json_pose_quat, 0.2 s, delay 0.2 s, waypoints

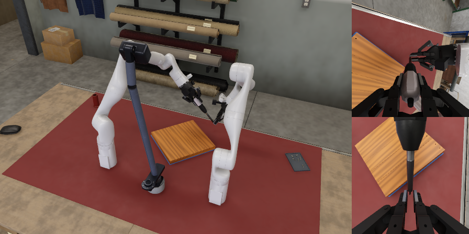R 525 -183 899, -21 42 -88, 97 17 -15, 12. L 519 -51 1012, 0 -67 -74, 5 -74 67, 29. Camera -997 -499 2074, 74 29 -60, 37 -93 1
{"right": {"position": [0.525, -0.183, 0.899], "rotation": [0.224, -0.636, -0.732, -0.092], "gripper": 0.012}, "left": {"position": [0.519, -0.051, 1.012], "rotation": [0.359, 0.933, 0.024, -0.011], "gripper": 0.029}}

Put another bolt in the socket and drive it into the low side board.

{"right": {"position": [0.527, -0.194, 0.906], "rotation": [0.224, -0.640, -0.730, -0.089]}, "left": {"position": [0.523, -0.044, 1.013], "rotation": [0.361, 0.932, 0.022, -0.009], "gripper": 0.015}}
